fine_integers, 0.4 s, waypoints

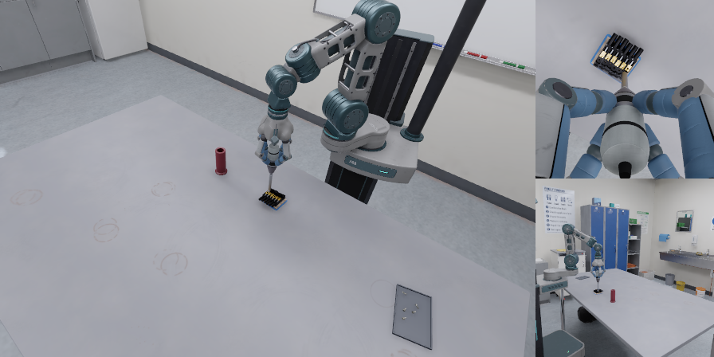R 357 -263 178, 0 0 -100, -44 -90 0, 29, tips 0 -24 155, 24 0 155, 0 24 155, -24 0 155. Base. Camera 1090 -16 785, -70 -24 -67, -39 92 7
35741,-26254,17750,-30567,7116,-68,2916,0,-2448,15492,2390,0,15495,0,2368,15451,-2359,0,15468,0,0,0

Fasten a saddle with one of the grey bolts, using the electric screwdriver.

35741,-26259,17542,-30575,7106,-49,1453,0,-457,14409,-910,300,13298,0,-938,13253,1044,300,13207,-3,0,1
